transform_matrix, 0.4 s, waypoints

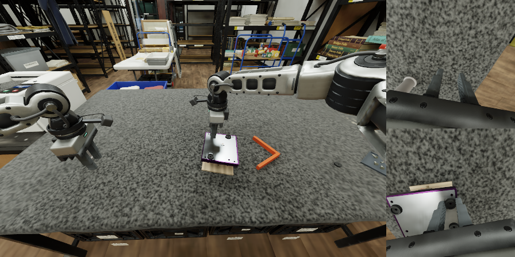R 529 -97 96, 0 0 -100, 99 -11 0, 22. L 389 301 114, 0 0 -100, -99 -16 0, 31. Base. Camera 125 -3 455, 77 -2 -64, -3 -100 0
right matrix: 0.111 0.994 -0.002 0.529 0.994 -0.111 0.000 -0.097 -0.001 -0.001 -1.000 0.096; gripper: 0.022
left matrix: 0.161 -0.987 -0.004 0.389 -0.987 -0.162 0.004 0.301 -0.005 0.003 -1.000 0.114; gripper: 0.031
base: 0.000 0.000 0.000

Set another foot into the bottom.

right matrix: 0.112 0.994 0.001 0.529 0.994 -0.112 -0.003 -0.098 -0.003 0.001 -1.000 0.095; gripper: 0.037
left matrix: 0.173 -0.985 -0.001 0.389 -0.985 -0.173 0.006 0.300 -0.006 0.000 -1.000 0.114
